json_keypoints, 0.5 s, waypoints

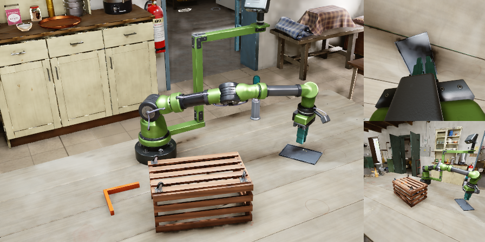R 261 524 57, -7 -4 -100, -45 90 0, 10. Camera 1514 -548 981, -81 36 -46, 42 90 -4
{"arm": {"points": [268.9, 528.6, 176.6, 267.3, 510.8, 57.0, 253.9, 537.8, 57.0]}}

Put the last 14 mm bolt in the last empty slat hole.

{"arm": {"points": [266.5, 536.3, 174.7, 267.0, 518.7, 55.1, 250.6, 544.0, 55.1]}}
